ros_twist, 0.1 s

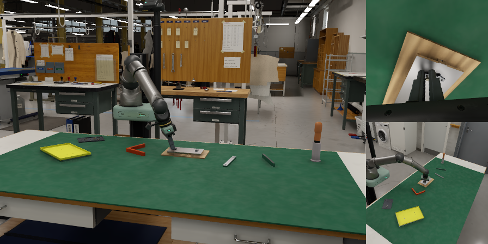R 536 425 37, -16 26 -95, -87 -49 1, 6. Base. Camera 2296 905 532, -95 -23 -20, -24 97 1

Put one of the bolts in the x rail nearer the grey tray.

twist: {linear: {x: 0.000, y: 0.000, z: 0.000}, angular: {x: 0.00, y: 0.00, z: 0.00}}
gripper: {position: 0.000}
cmd_vel: {linear: {x: 0.000, y: 0.000}, angular: {z: 0.00}}
